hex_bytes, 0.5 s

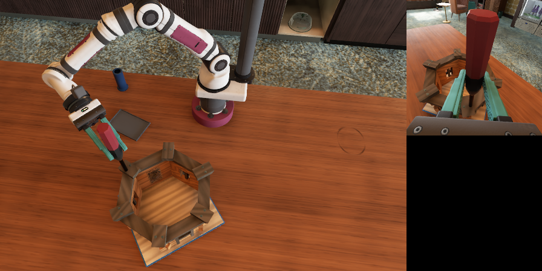R -221 635 350, 62 42 -67, -73 0 -68, 30. Camera 936, 0 85 53, 100 0 0

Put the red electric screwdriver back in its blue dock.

8446FE5C46D180088BFF6
